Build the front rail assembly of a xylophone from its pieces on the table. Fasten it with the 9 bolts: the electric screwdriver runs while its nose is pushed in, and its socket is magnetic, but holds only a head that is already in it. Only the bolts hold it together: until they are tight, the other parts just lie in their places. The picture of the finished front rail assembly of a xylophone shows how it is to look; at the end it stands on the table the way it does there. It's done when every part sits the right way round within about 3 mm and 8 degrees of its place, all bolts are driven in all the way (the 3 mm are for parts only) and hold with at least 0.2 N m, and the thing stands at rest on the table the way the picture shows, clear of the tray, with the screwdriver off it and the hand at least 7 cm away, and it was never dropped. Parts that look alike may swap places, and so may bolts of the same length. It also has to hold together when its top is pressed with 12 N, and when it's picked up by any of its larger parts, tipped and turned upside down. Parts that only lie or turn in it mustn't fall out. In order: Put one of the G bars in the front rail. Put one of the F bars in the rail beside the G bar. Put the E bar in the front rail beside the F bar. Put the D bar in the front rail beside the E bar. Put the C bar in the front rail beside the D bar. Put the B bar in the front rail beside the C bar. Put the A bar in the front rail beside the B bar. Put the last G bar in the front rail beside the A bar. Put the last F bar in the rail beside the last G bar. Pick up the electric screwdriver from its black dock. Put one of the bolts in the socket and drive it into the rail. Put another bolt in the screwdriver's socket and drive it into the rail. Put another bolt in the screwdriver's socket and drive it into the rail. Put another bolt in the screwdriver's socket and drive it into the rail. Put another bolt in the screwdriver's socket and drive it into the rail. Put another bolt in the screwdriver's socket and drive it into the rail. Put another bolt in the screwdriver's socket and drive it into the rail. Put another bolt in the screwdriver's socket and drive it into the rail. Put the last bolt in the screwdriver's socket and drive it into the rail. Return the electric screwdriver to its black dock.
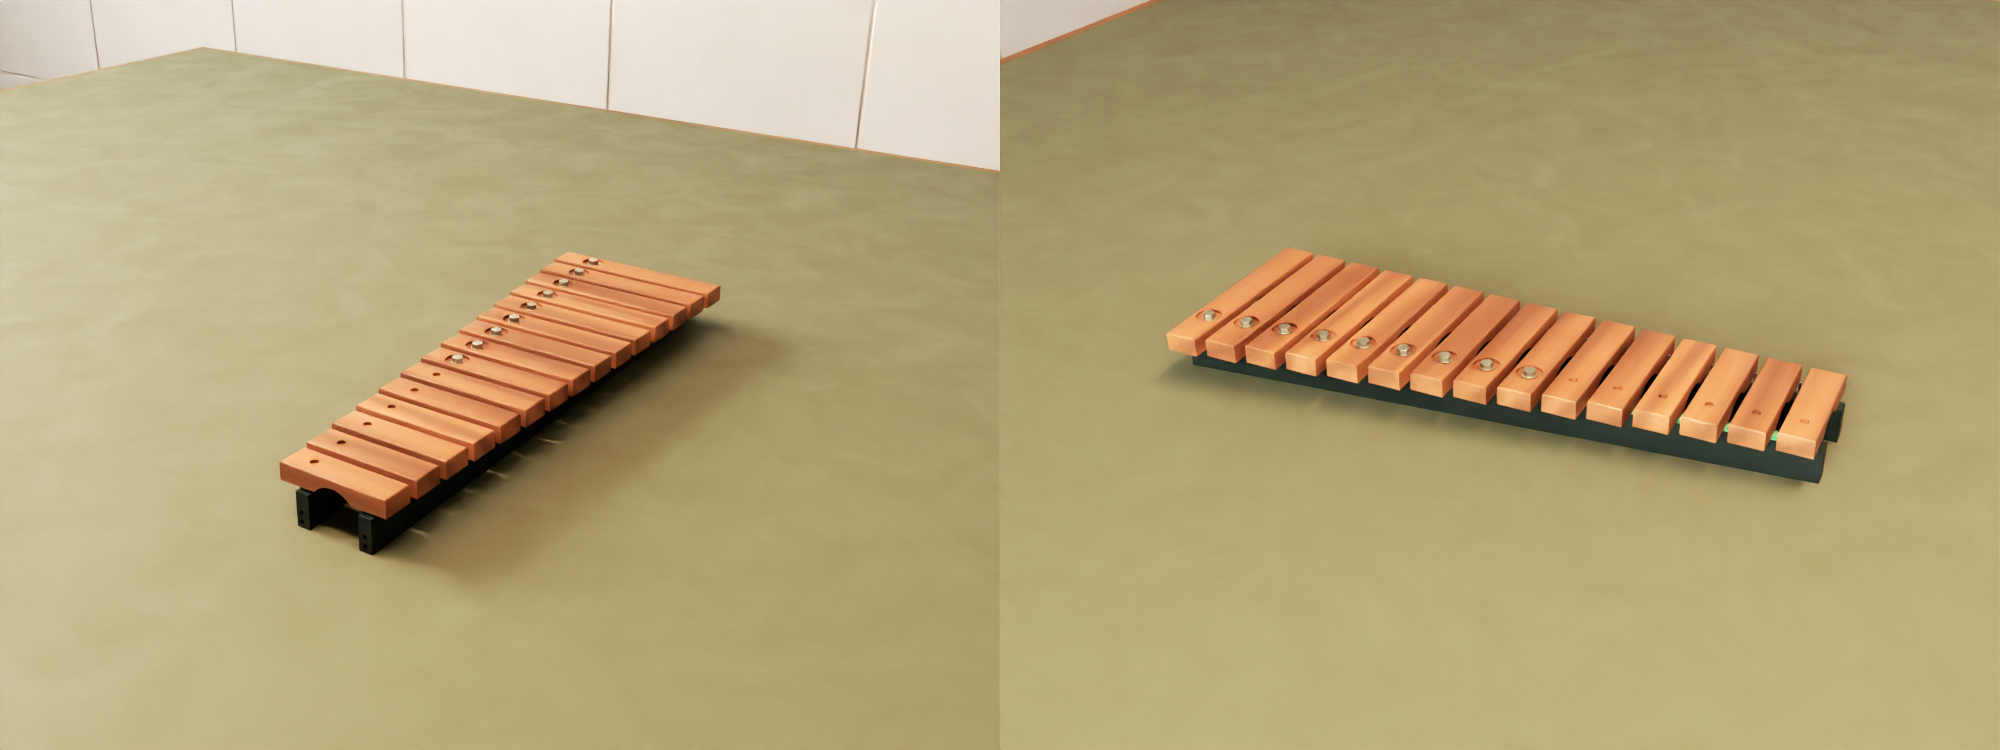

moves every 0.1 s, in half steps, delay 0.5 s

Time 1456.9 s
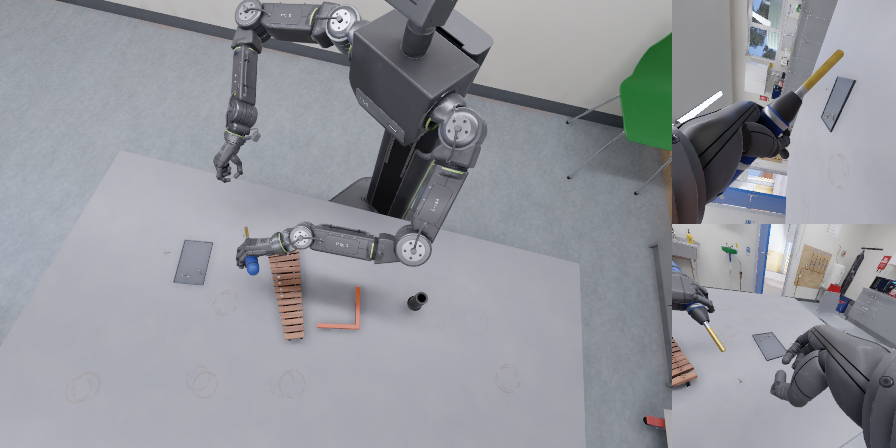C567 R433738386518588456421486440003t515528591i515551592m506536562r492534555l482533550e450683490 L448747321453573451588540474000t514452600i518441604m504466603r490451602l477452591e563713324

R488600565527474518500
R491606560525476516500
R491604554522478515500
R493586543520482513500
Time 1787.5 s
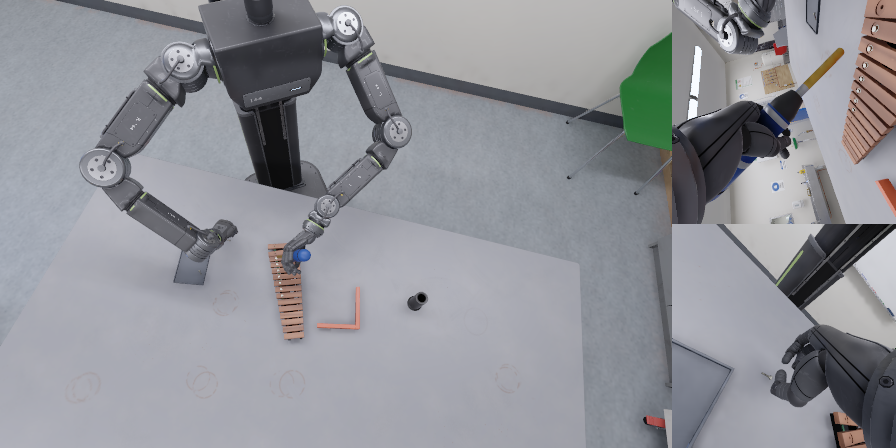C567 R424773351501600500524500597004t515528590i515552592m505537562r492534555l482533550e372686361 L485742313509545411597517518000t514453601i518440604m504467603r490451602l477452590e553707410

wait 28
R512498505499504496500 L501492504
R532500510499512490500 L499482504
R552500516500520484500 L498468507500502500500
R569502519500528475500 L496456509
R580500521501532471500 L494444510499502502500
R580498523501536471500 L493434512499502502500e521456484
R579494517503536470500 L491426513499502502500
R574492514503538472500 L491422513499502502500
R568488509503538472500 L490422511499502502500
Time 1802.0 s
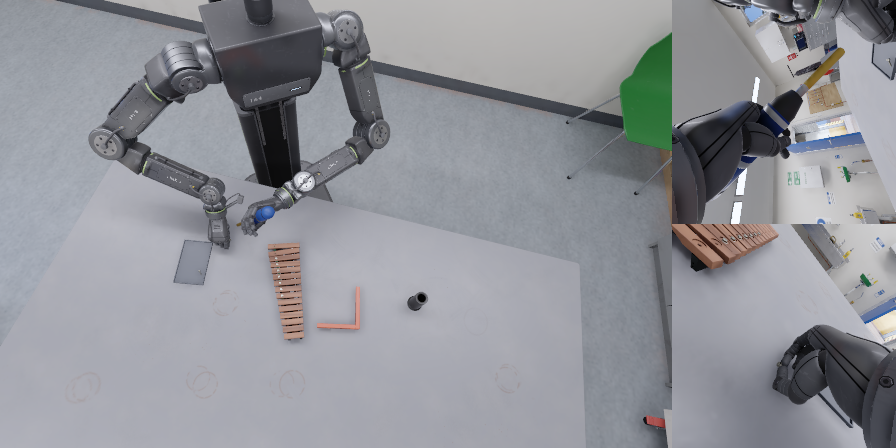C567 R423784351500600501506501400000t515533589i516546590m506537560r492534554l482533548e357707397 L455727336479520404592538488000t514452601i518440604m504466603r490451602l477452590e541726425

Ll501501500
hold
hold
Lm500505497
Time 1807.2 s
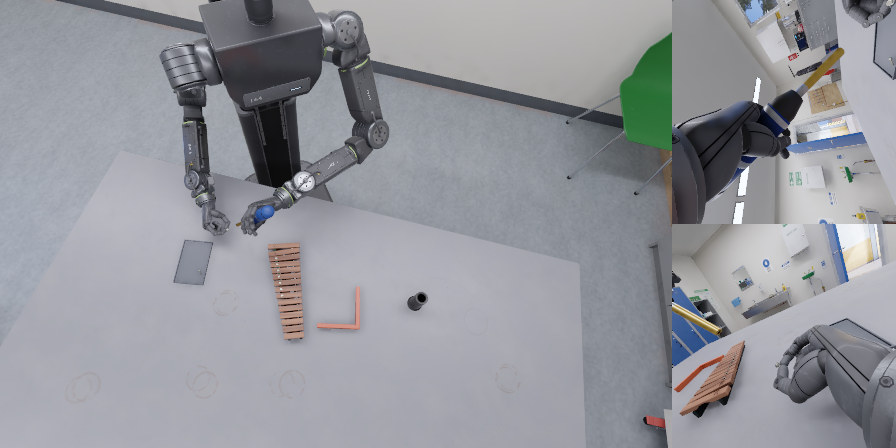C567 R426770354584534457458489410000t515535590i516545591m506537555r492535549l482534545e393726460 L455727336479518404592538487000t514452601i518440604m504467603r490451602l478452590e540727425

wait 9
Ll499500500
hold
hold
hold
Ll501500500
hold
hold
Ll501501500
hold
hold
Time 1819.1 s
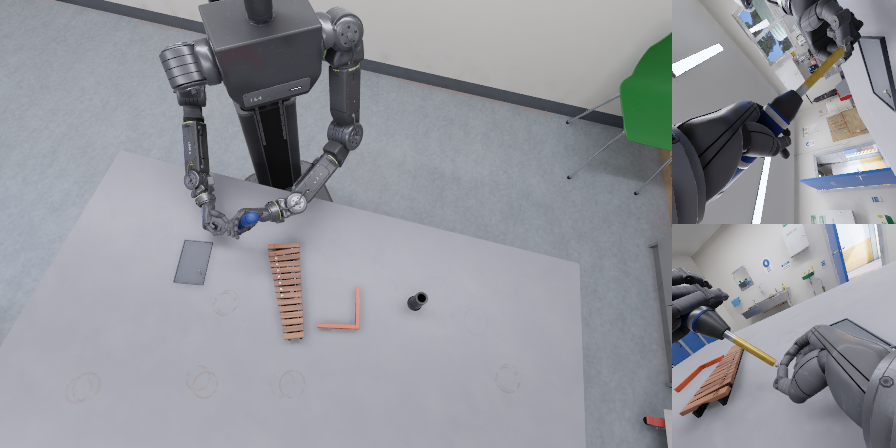C567 R426770354584534457458489410000t515534590i516545591m506537555r492535549l482534545e393726460 L440741339456504410585534460000t514452601i518440604m504467603r490451602l477453590e521734429

L505502503512482497500
L505502503509484496500
L503500503505492497500
L501500504496506501500
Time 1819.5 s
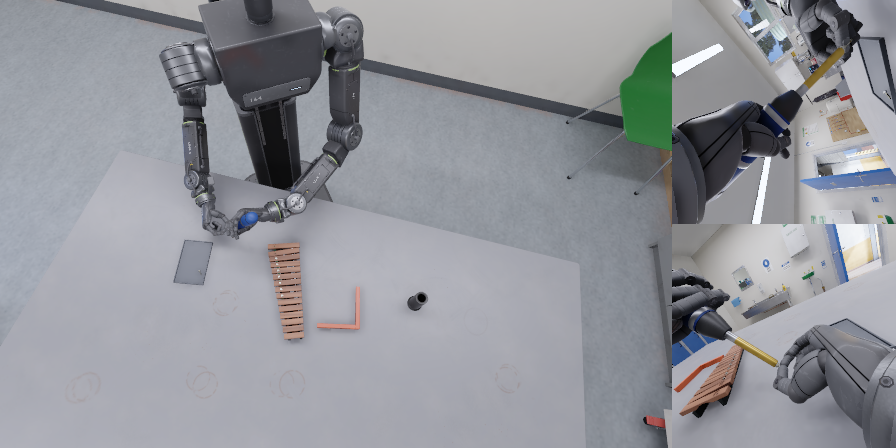C567 R426770354584534457458489410000t515534590i516545591m506537555r492535549l482534545e393726460 L440741339456504410585534460000t514452601i518440604m504467603r490451602l477453590e520734429

Rt500502500 L497496505489518505500
L493494504485526506500
L491492504483526504500
L494494501488520503500
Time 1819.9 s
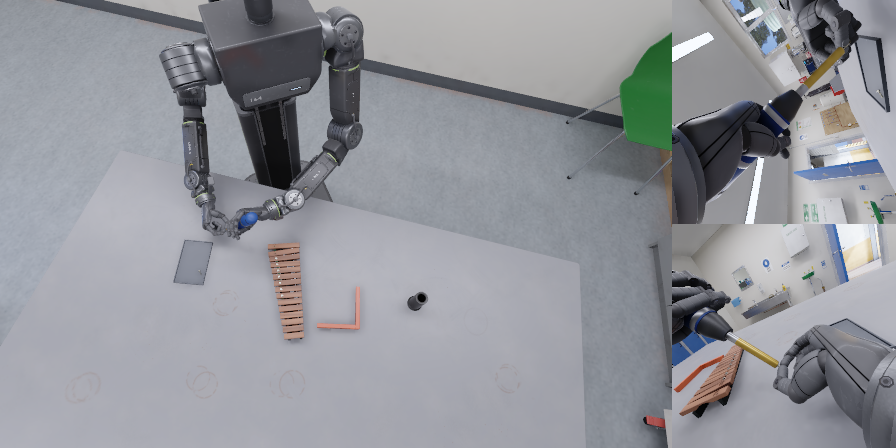C567 R426770354584534457458489410000t515534590i516545591m506537555r492535549l482534545e393726460 L440742339463508408588535468000t514452601i518440604m504467603r490451602l477453590e521735431

L498498500494508501500
L502500501506494499500e508500500
L505500503512484497500
R501496504 L505500503511484495500
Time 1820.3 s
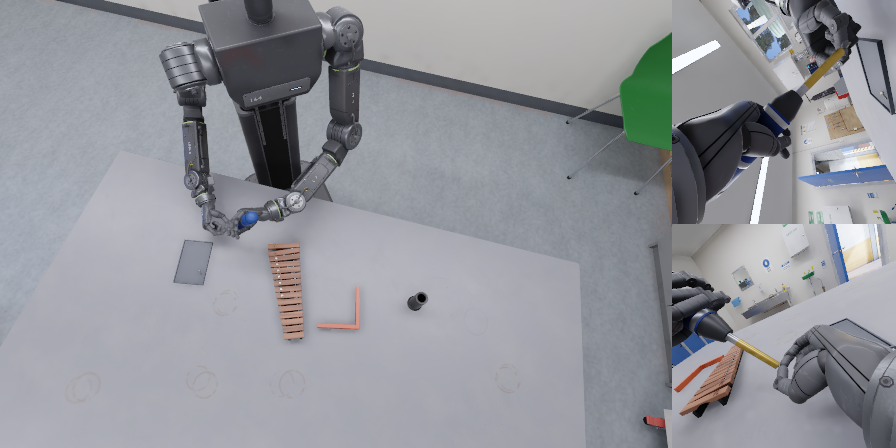C567 R426770354584534457458489410000t514534590i516545591m506537555r492535549l482534545e394726460 L440742339456504410585535460000t514452601i518440604m504467603r490451602l477453590e520734429

L505496503
L504492501
L508488500t498488494
hold
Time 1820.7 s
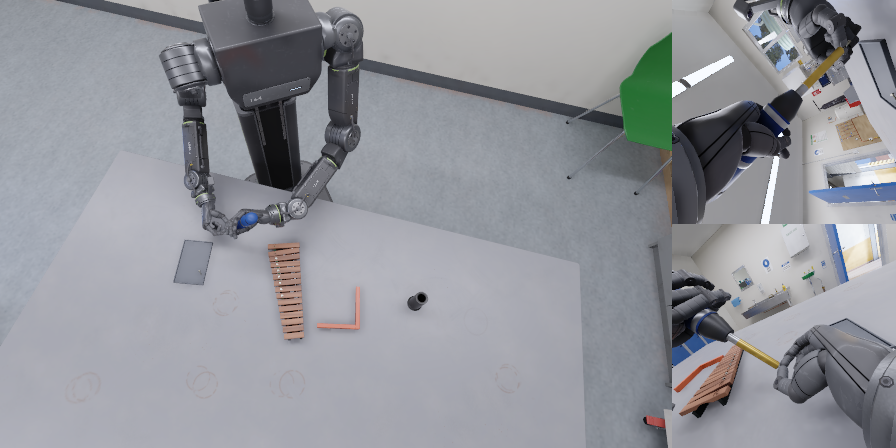C567 R426770354584534457458489410000t514534590i516545591m506537555r492535549l482534545e394726460 L439741339449498414581534451000t514452601i518440604m504467603r490451602l477453590e519733427

R500500502t500504498i500499500
hold
hold
Rt501503498
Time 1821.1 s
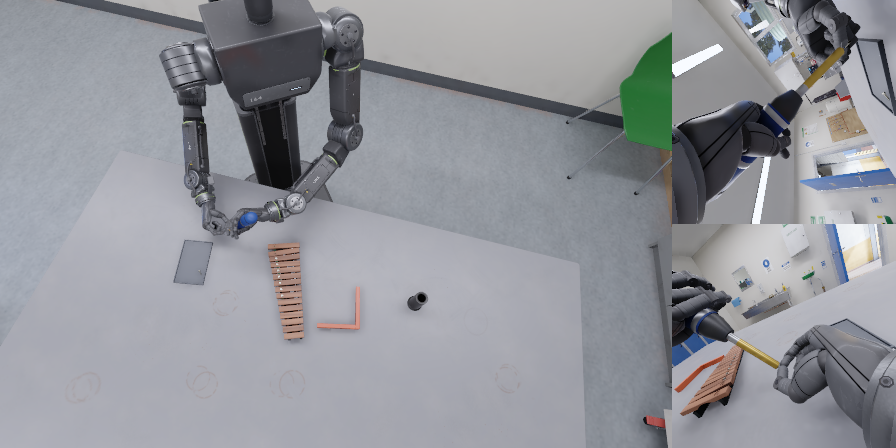C567 R426769354584534457458489410000t514534590i516545591m506537555r492535549l482534545e393726460 L439742339456504410585534460000t514452601i518440604m504467603r490451602l477453590e521734428

Ri500498499
hold
hold
hold
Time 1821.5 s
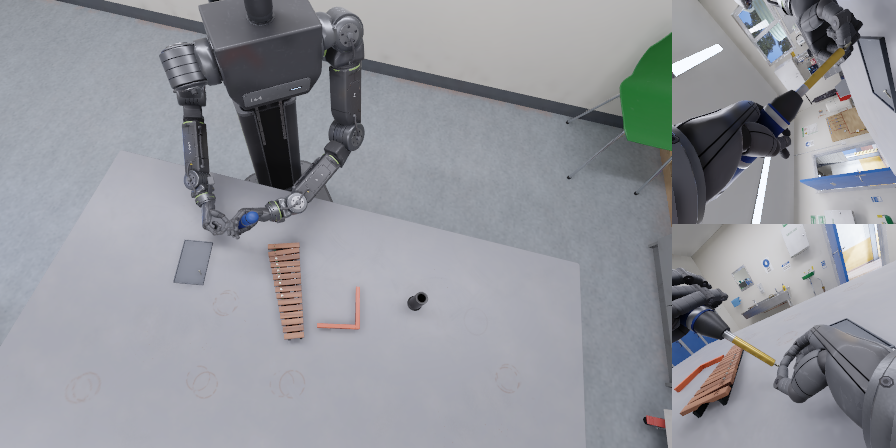C567 R426770354584534457458489410000t514535590i516544590m506537555r492535549l482534545e393726460 L440741339456504410585534460000t514452601i518440604m504467603r490451602l477453590e522733428

hold
hold
hold
hold
hold
hold
hold
hold
hold
hold
hold
hold
Lt499488494
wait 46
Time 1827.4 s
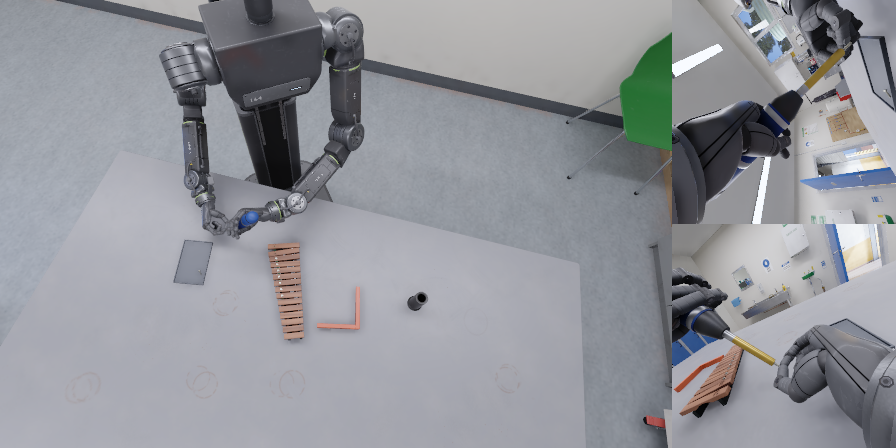C567 R426770354584534457458489410000t515535590i516544590m506537555r492535549l482534545e393726460 L440741339456504410585534460000t514452601i518440604m504467603r490451602l477453590e522733428

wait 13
Rt500502499i500499500
Rt500499500i500501501m500500502r500499502l500500501
Rt500496500i499503501m500500506r500499503l500499505
Rt500496501i499504501
Rr500500502
Rr500500502
Rt500497500i500503500m499500502l500500501
Rr500500502
Rr500500502
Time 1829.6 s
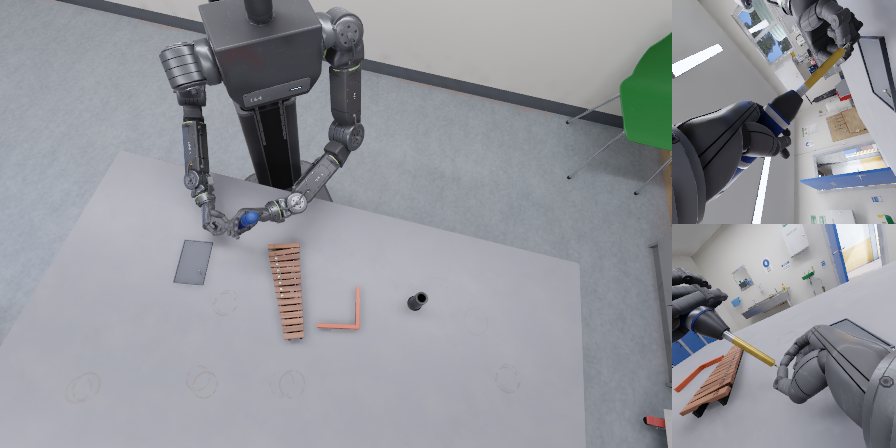C567 R426770354584534457458489410000t514534590i516545591m506537557r492534551l482534546e393726460 L440741339456504410585534460000t514452601i518441604m504467603r490451602l477453590e522733428

hold
L504492501
L508486500m500503498
R493500504 L516470498
R482502509 L522454496501496498500
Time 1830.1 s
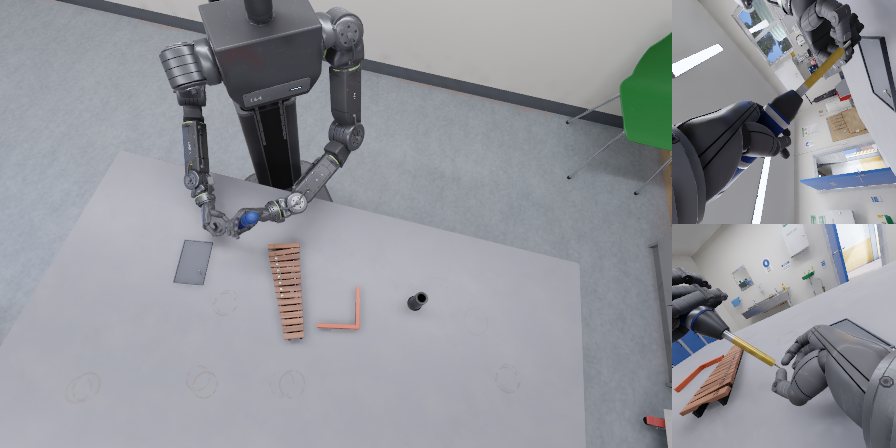C567 R426770354584534457458489410000t514530591i515549592m505537562r492534554l482533550e393726460 L440741339456504410585534460000t514452601i518440604m504467603r490451602l477453590e522733428

R490502492501494506500 L525426494500492492500
R513500464503486514500 L527400493500486485500
R544498429505478521500 L531382492499482482500
R563496407508472525500 L535374491501478479500
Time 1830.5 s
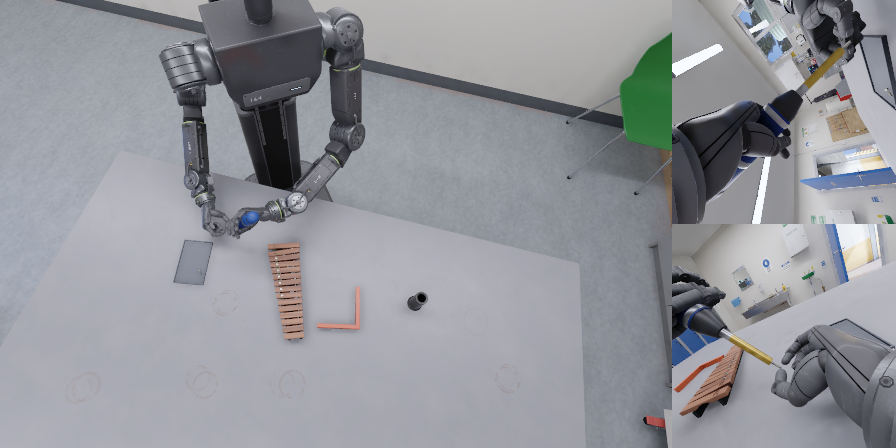C567 R426770354584534457458489410002t514529590i515551592m505537563r492534555l482533550e393726460 L441739339456504410585534460000t514452601i518440604m504467602r490451602l477453590e522733428

R575496396507470527500 L539380490500474477500e604336391
R576494396507468529500t500499500 L542392487501470473500m500503499
R576494396508468531500 L544418487501468471500
R573494397508470533500 L546448486502468468500
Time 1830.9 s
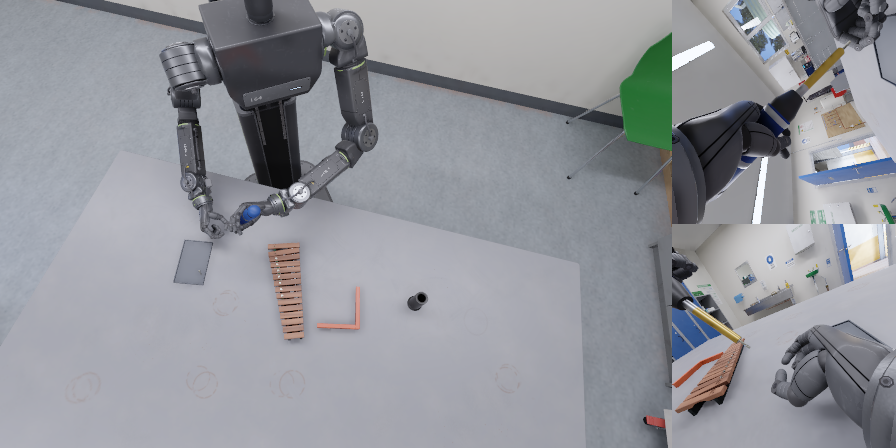C567 R425770353584537460461489409002t514529590i515551592m505537563r492534555l482533550e389726457 L445729337460506409588530463000t514452601i518440604m504467602r490451602l477453590e532729424

R566494394508470533500 L546490486502468468500m500504498
R561492393508470533500 L546528486502468468500e498448478
R563490393508470533500 L544564487500468469500
R569490391508470533500 L540592486501470471500e480520495
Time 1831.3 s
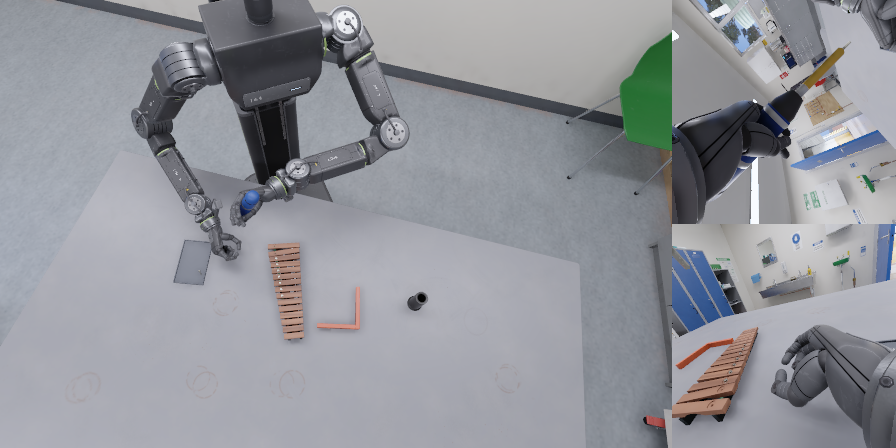C567 R440770334583551479482488402002t514529590i515551592m505537563r492534555l482533550e369724428 L452707335477511403596516479000t514452601i518440604m504466603r490451602l477453590e550704406

R573494390508470533500 L538610486501472473500
R573498390508470531500 L534618489502474477500e470554506
R557506409505476528500 L527610493501480481500
R536520441501484520500 L516594498501486487500
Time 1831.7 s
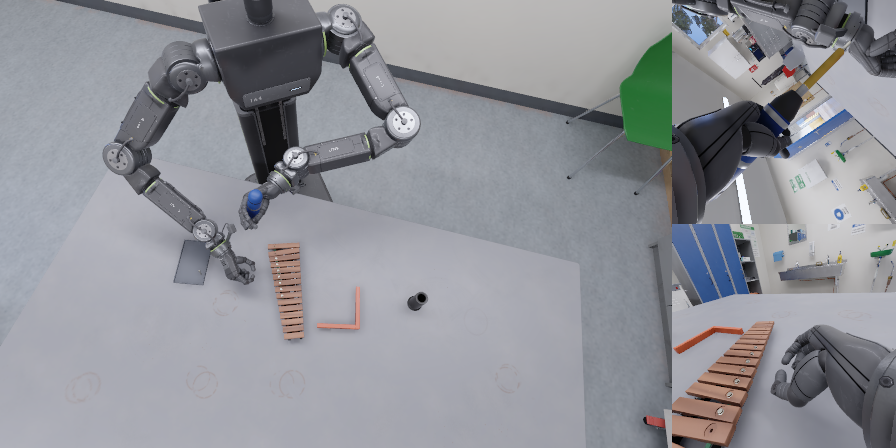C567 R453770316575566496502492400003t514528590i515551592m505537563r492534555l482533550e366712387 L460707332498514401600498498000t514452601i518441604m504466603r490451602l477453590e554687399

R522530474 L507570502e478538510
R517530496 L501548506
R514522505 L500528506
L501514504
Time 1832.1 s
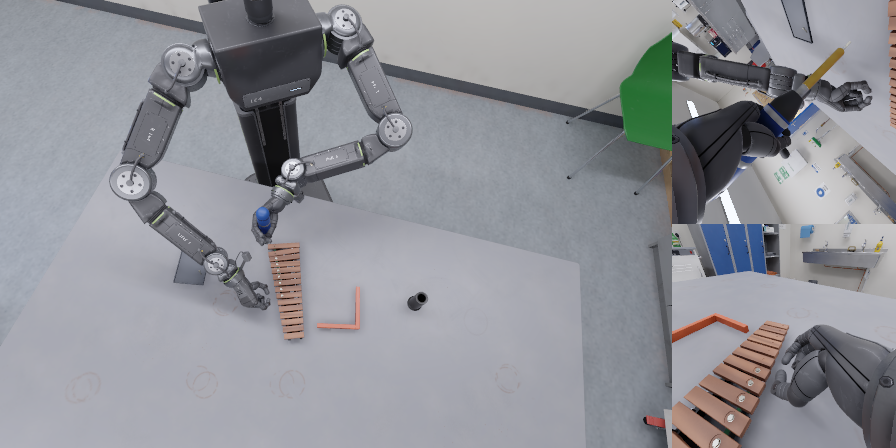C567 R465772299563577513520499402003t514528590i515551592m505537563r492534555l482533550e384697359 L467726328517513402597482514000t514452601i518440604m504466603r490451602l477453590e550692399

hold
R503500503
hold
hold
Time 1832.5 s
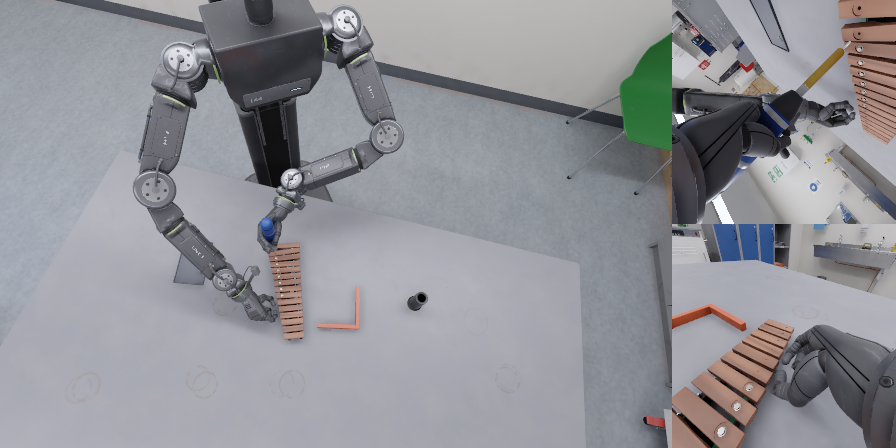C567 R469776293557581516525501403003t514528590i515551592m505537563r492534555l482533550e399694352 L469738328522512403596478519000t514452601i518440604m504466603r490451602l477453590e547700401

hold
hold
hold
hold
Rt501499501
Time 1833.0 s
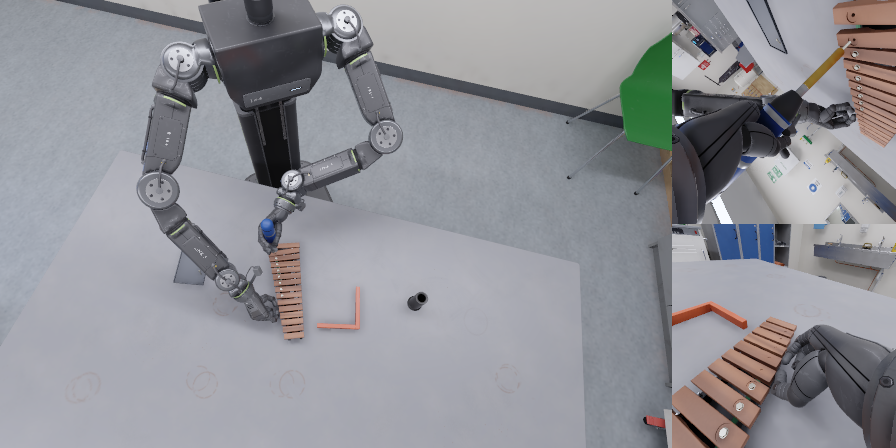C567 R470777293557581515525501403003t514528590i515551592m505537563r492534555l482533550e400695352 L469739328522512403596478519000t514452601i518440604m504466603r490451602l477453590e546701401

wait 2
Lt503481489i499505499m500504497r500501500l500499501
Li499505500
hold
Lt502483490l500501500
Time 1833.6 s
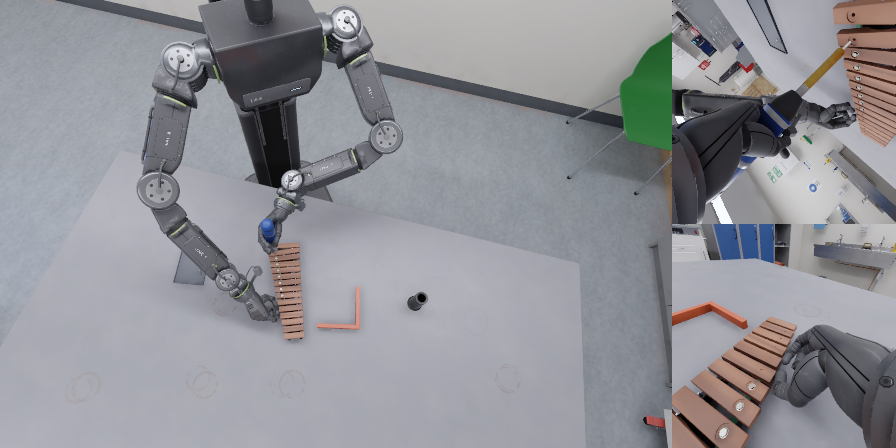C567 R470777293557581515525501403003t514528590i515551592m505537563r492534555l482533550e400695352 L469739328522512403596478519000t514452601i518440604m504466603r490451602l477453590e546701401

Li499507499m500503499
hold
Ll501502500
Rt500500499 Li500507499
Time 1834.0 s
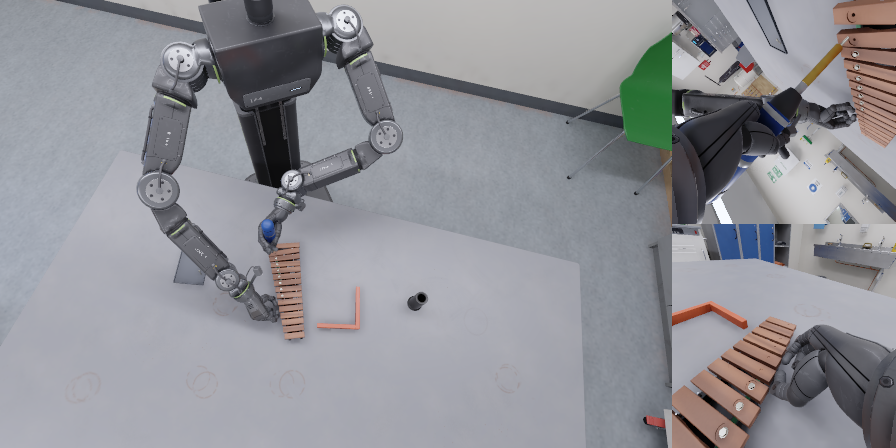C567 R470777293557581515525501403003t515527591i515551592m505537563r492534555l482533550e400695352 L469739328522512403596478519000t515449600i518441604m504467602r490451602l477452591e546701401

hold
Ll500500499
hold
Rt500500501 Lt501483490
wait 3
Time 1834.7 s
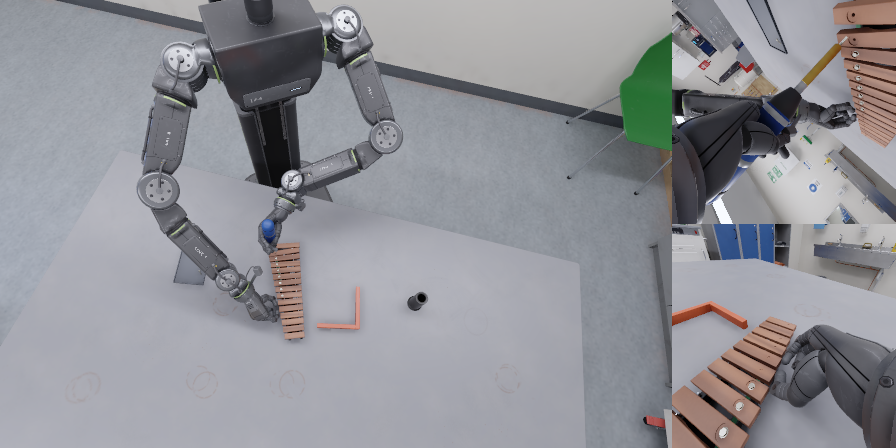C567 R470777293557581515525501403003t515527590i515551592m505537563r492534555l482533550e400695352 L469739328522512403596478519000t515449600i517440604m504467603r490452602l477453591e546701401

hold
hold
hold
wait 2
Rt500500499
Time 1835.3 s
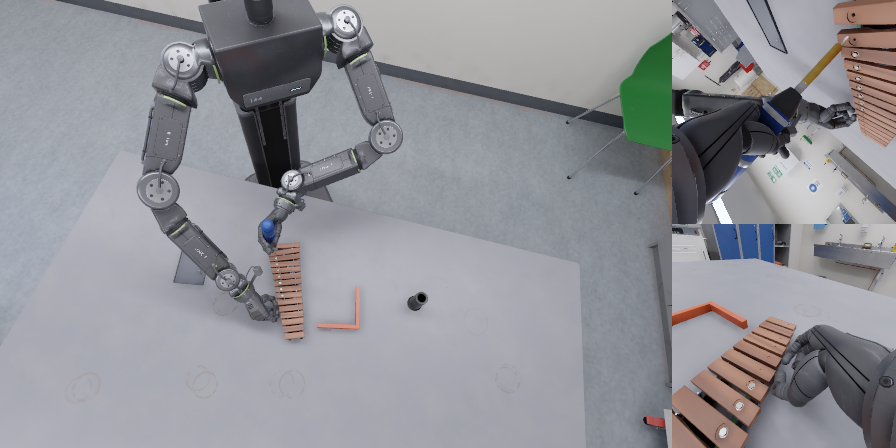C567 R470777293557581515525501403003t515528591i515551592m505537563r492534555l482533550e400695352 L469739328522512403596478519000t515449600i517440604m504467603r490452602l477452590e546701401

Lt501483490
hold
hold
Rt500500501
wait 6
Lm500503498
Lt501484491
Rt500500499
hold
Lt501483490m500503499
Li501507499
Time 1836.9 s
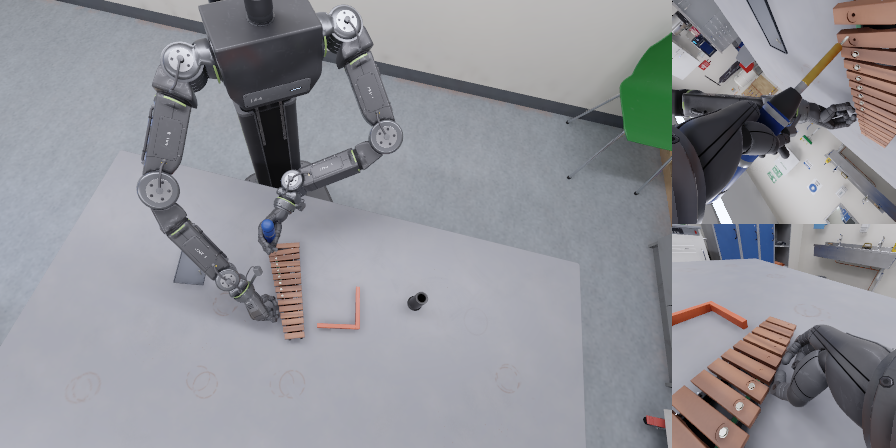C567 R470777293557581515525501403003t514528591i515551592m505537563r492534555l482533550e400695352 L469739328522512403596478519000t515449600i517440604m504466602r490452602l477452590e546701401

Rt500500501
hold
Lm500504498
Lt500484491
hold
hold
Lt501483490i499506499
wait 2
Lt501484491
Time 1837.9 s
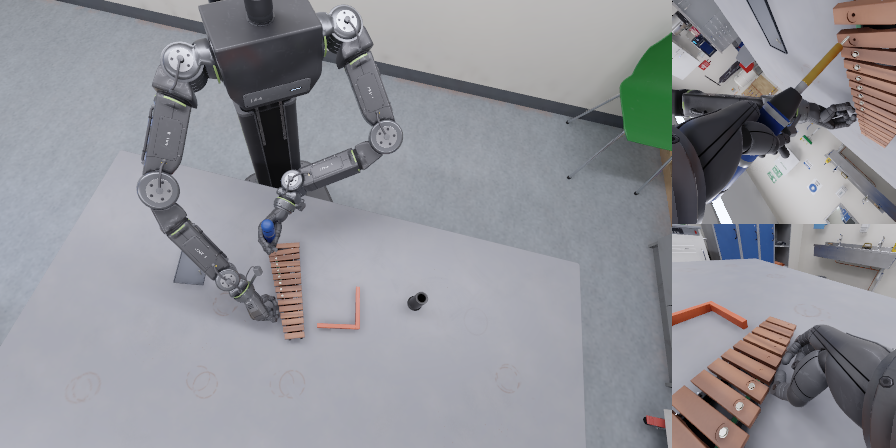C567 R470777293557581515525501403003t514528591i515551592m505537563r492534555l482533550e400695352 L469739328522512403596478519000t515450600i519441604m504466603r490452602l477452590e546701401

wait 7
Rt500500499
hold
hold
hold
Rt500500501
hold
hold
hold
hold
hold
Lt501484491
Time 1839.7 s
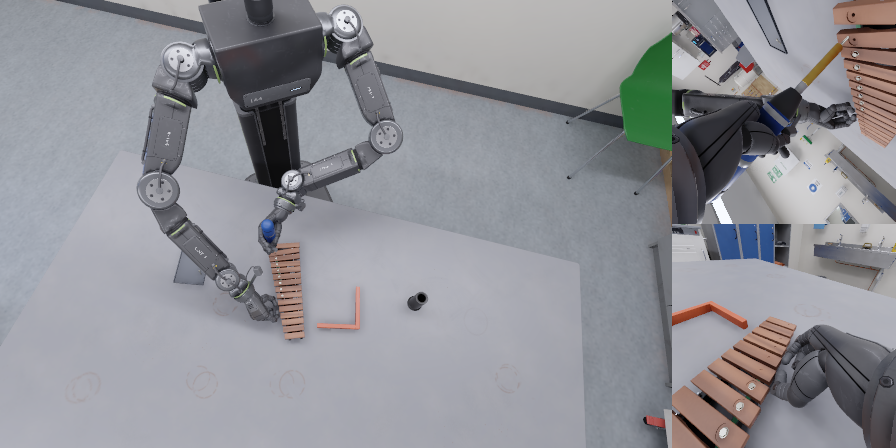C567 R470777293557581515525501403003t514528590i515551592m505537563r492534555l482533550e400695352 L469739328522512403596478519000t514450600i518441604m504466603r490452602l477452590e546701401

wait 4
L500498500500500498500
L499498496
L501500496499500496500
L501502498
L502504500500500498500
L500504502
L500504502
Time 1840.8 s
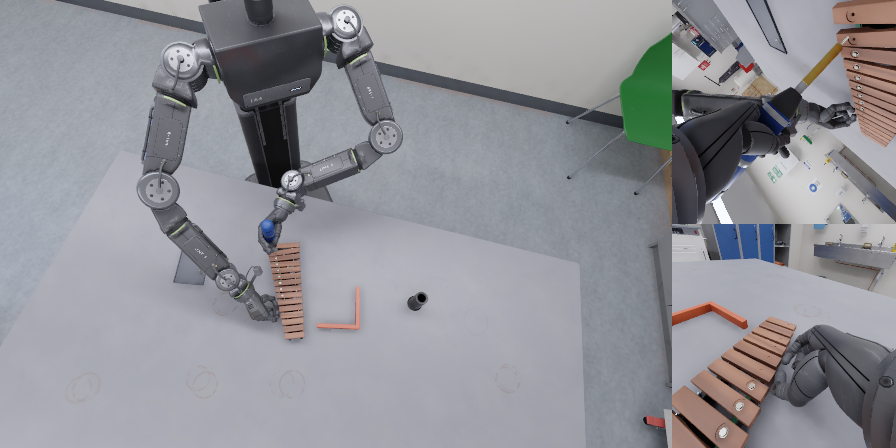C567 R470777293557581515525501403003t514528591i515551592m505537563r492534555l482533550e400695352 L469739328522512403596478519000t514450600i518441604m504466603r490452602l477452590e546701401

hold
L503502503
L503500503
hold
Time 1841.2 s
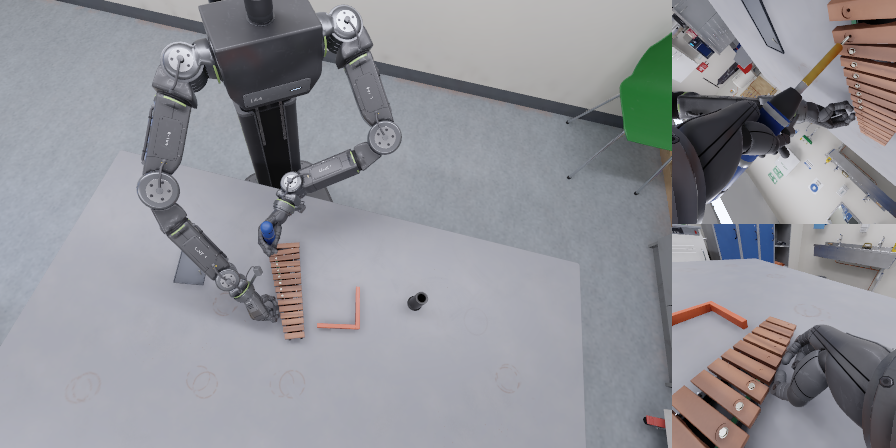C567 R470778293557581515525501403003t514528591i515551592m505537563r492534555l482533550e400695352 L469740327522511403595476519000t514450600i518441604m504466603r490452602l477452590e545701401

hold
hold
hold
hold
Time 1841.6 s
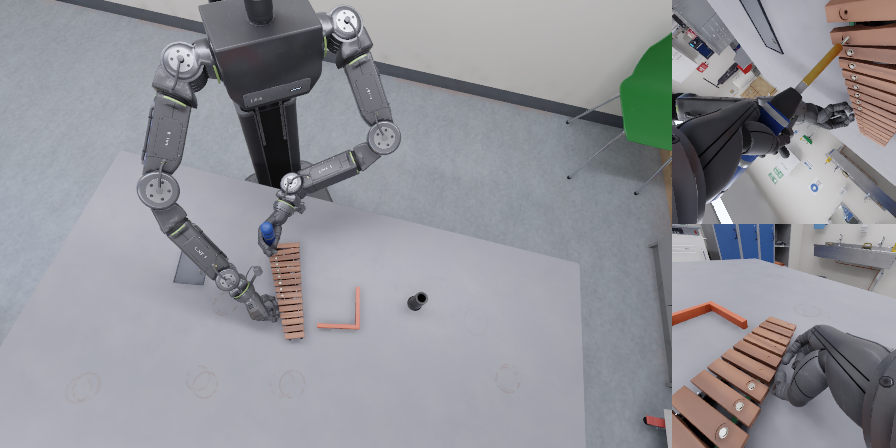C567 R470777293557581515525501403003t514528591i515551592m505537563r492534555l482533550e400695352 L469741327522510403595476519000t514450600i518441604m504466603r490452602l477452590e545702401

hold
hold
Li501506499
hold
hold
hold
hold
hold
Lt501485492
hold
hold
Lt501484491
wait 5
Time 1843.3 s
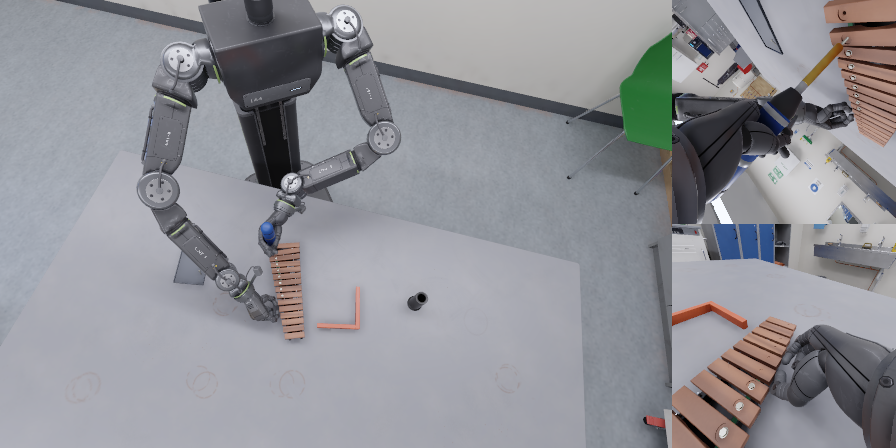C567 R470777293557581515525501403003t514528591i515551592m505537563r492534555l482533550e400695352 L469741327522510403595476519000t515450600i519441604m504466603r490452602l477452590e545702401

Li499506499l501500500
hold
L501500504
L500500506
L500502506
L500500506
L500500506
L500500506
L501502504
L501502504l499500500
L502502501
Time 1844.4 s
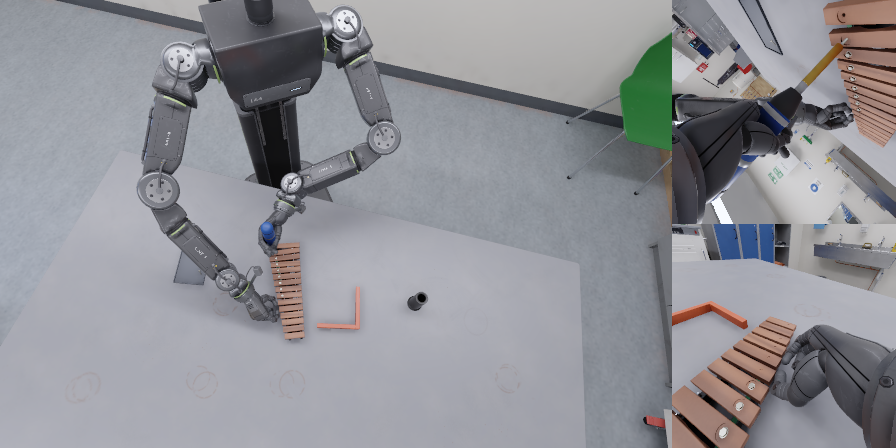C567 R470778293557581515525501403003t514528591i515551592m505537563r492534555l482533550e400695352 L469741327522510403595476519000t515450600i518441604m504466603r490452602l478451591e545702402

Lm500505497
Lt502486492
L501498504l501501500
Lm500504498
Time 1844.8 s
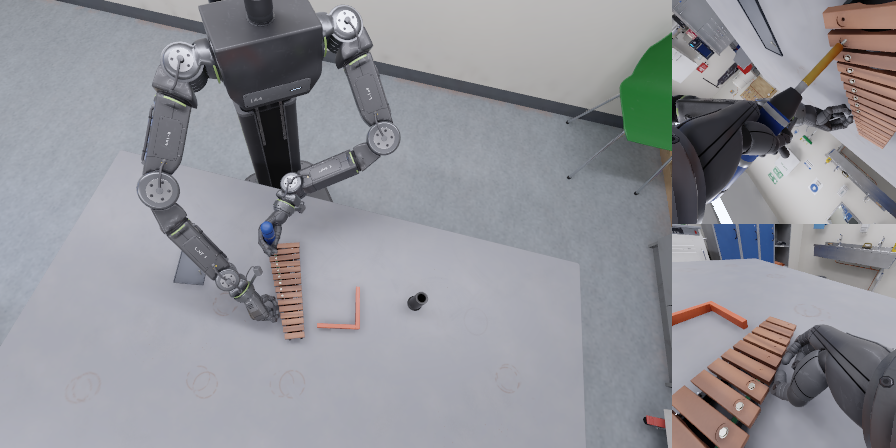C567 R470777293557581515525501403003t514528591i515551592m505537563r492534555l482533550e400695352 L469742328522510403595476519000t515450600i518441604m504466603r490452602l478451591e545703402

Lt501486493
hold
Lt501486492m500503498
Lt501483490
Li500505499m500503499
Lt501485492i500506499m500503499
Lt501487493
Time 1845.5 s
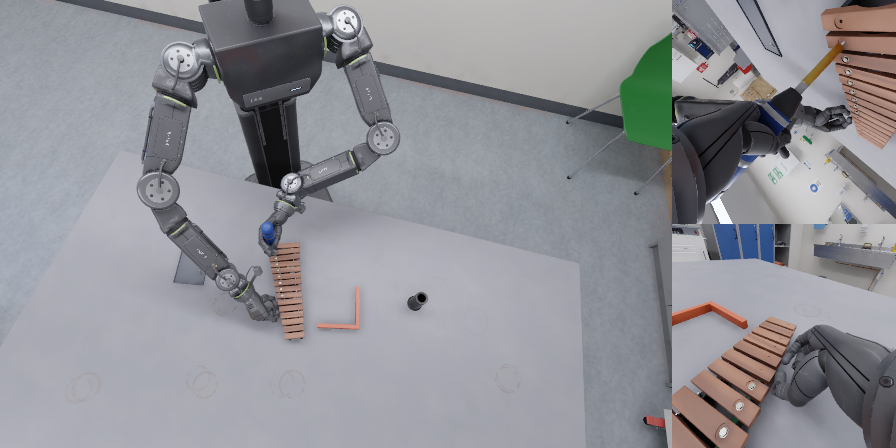C567 R470777293557581515525501403003t514528591i515551592m505537563r492534555l482533550e400695352 L469743328522511403595476519000t515451601i518441604m504466603r490452602l477451591e545703402

Lm500505497
Lt501485492
Lm500504498
hold
Lt501484491
Li500505499
hold
Lt501485492
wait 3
Lt501484491
hold
hold
Lt501485492
hold
L500496502
L501492504
Lt501484491
hold
L500496502
L500498502
L500502502t500486492
L500502502
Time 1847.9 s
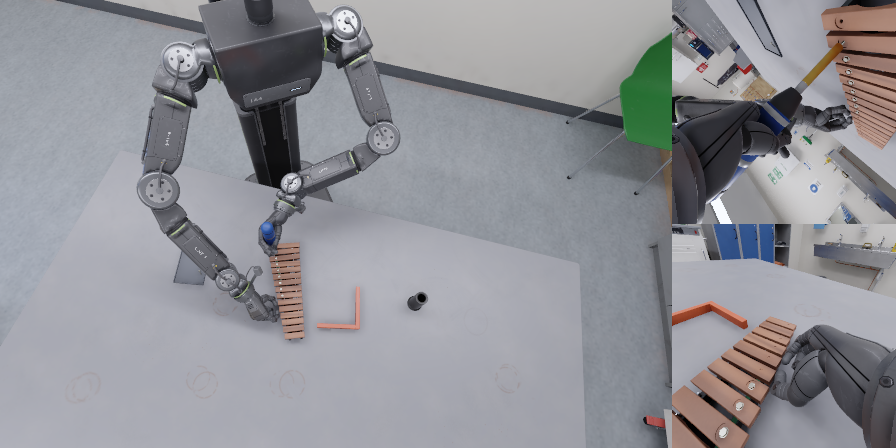C567 R470778293557581515525501403003t514528591i515551592m505537563r492534555l482533550e400695352 L469742328522511403595476519000t515451601i518441604m504466603r490452602l477451591e545703402

L500502502l500501500
Lm500504497
hold
Lt501487493
Li500506499m500503499l501502500
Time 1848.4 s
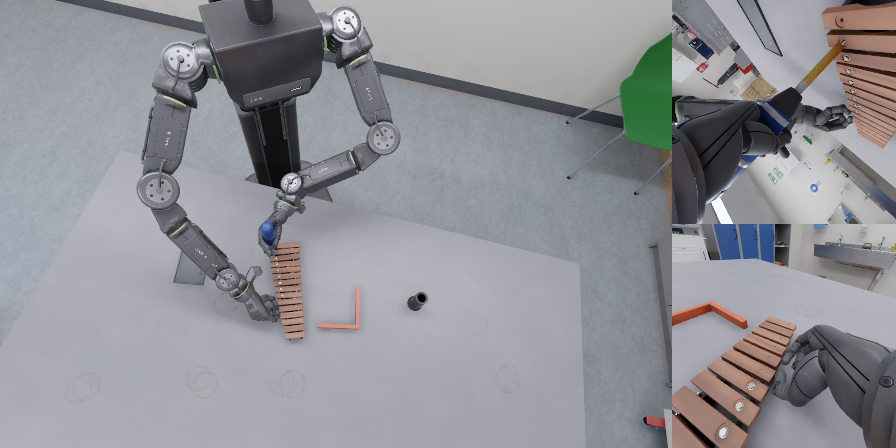C567 R470777293557581515525501403003t514528591i515551592m505537563r492534555l482533550e400695352 L469743328522510403595476519000t515450600i519441604m504466603r490452602l477451591e545703402

hold
hold
Lt500486492
hold
hold
Lt500487493
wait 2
Lt501486493
hold
Lt501485492i499505499
hold
Lt501483490
Lt501484491
hold
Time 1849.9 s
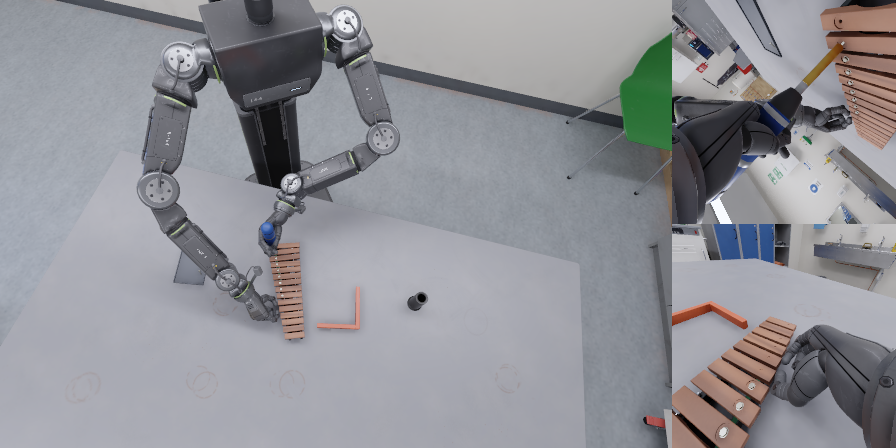C567 R470777293557581515525501403003t514528591i515551592m505537563r492534555l482533550e400695352 L469743328522511403595476519000t515451601i519442604m504466603r490452602l478453591e545703402

Lt501487493
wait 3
Lt500486492
hold
hold
L500502502t500487493l500502499
hold
L500504502
Lt501486493
hold
L501502504t501485492
L501502504t501483491l501500500
hold
Rt500500499 L501502504498500500500
hold
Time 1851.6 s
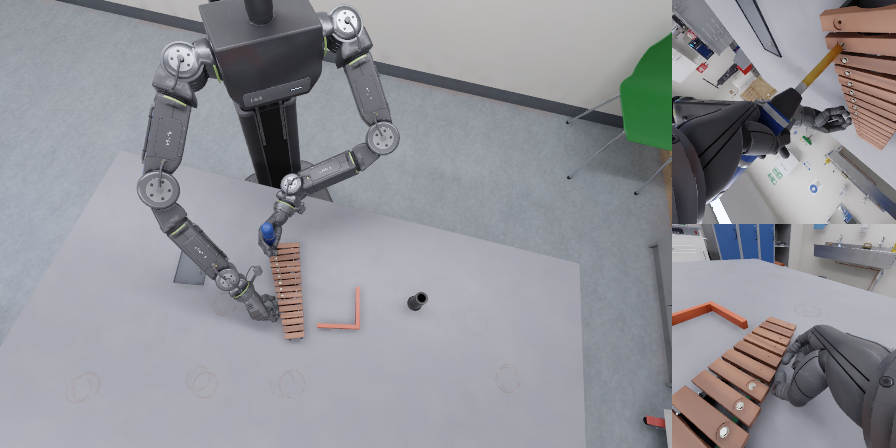C567 R470777293557581515525501403003t514528591i515551592m505537563r492534555l482533550e400695352 L469743327522511403595476519000t515451601i518442603m504466603r490452602l477454590e544703402

L501504504
Li501504500
hold
Rt500500501
hold
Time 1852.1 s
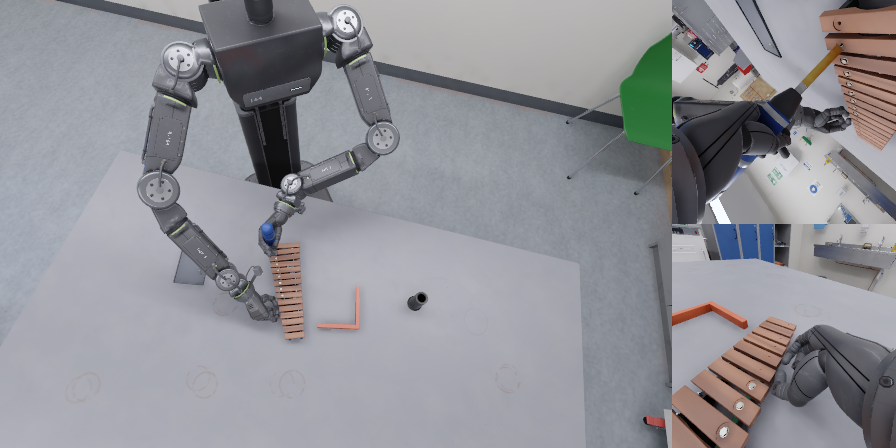C567 R470777293557581515525501403003t514528591i515551592m505537563r492534555l482533550e400695352 L469743328522511403595476519000t515452601i518442603m504466603r490452602l477453590e544703402

Lt502483490
L503504503
hold
Lt501486493i499506499
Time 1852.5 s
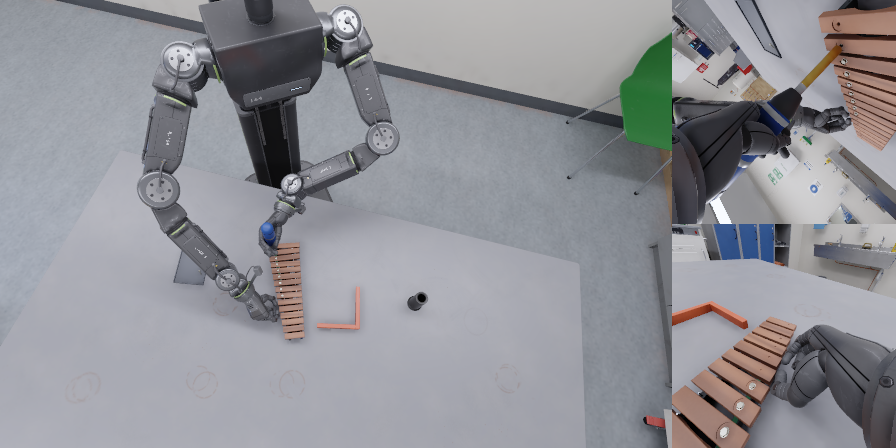C567 R470777293557581515525501403003t514528590i515551592m505537563r492534555l482533550e400695352 L469744328522511403595476519000t515452601i519441604m504466603r490452602l477453590e544704402

Lt500487494l500501500
L500502502t500487493
Lt501483490i500505499
Lt502480489i500504500m500503499l501500500
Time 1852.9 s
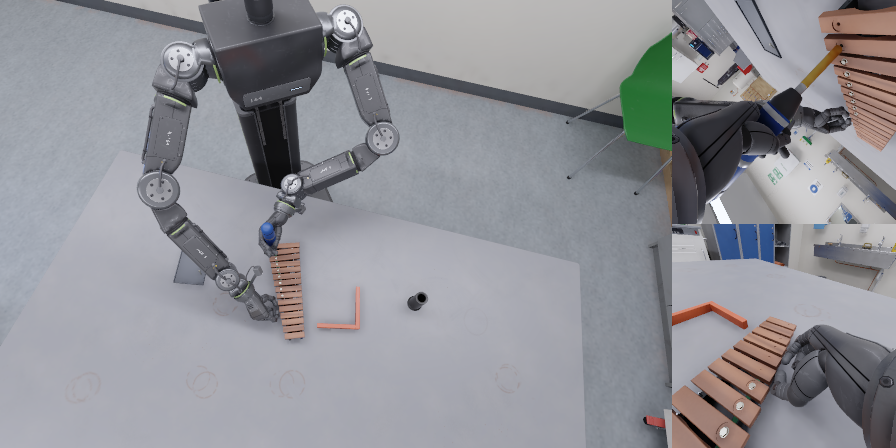C567 R470777293557581515525501403003t514528591i515551592m505537563r492534555l482533550e400695352 L469744328522511403595476519000t515450600i519441604m504466603r490452602l477453590e544704402

L500504502t501483490m500503498l501501500
Lt501485492i500505499m500504498
hold
L501504504
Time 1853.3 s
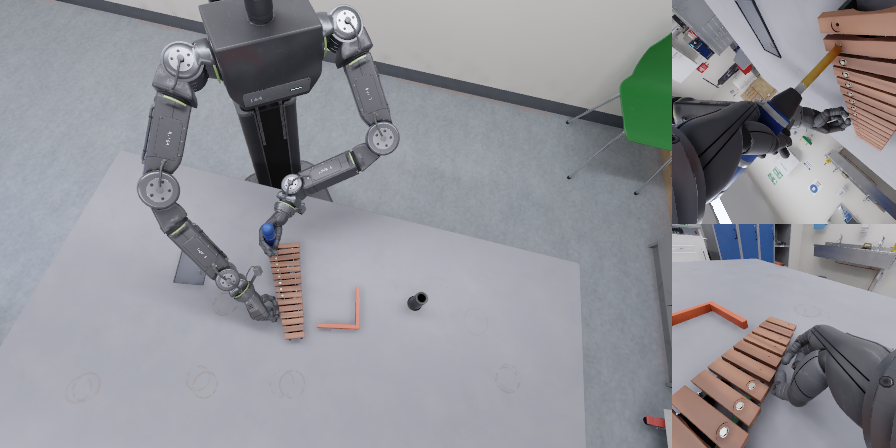C567 R470777293557581515525501403003t514528591i515551592m505537563r492534555l482533550e400695352 L469744328522511403595476519000t515453602i518442604m504466603r490452602l477453591e544704402

hold
Lt501483491i500504500
hold
hold
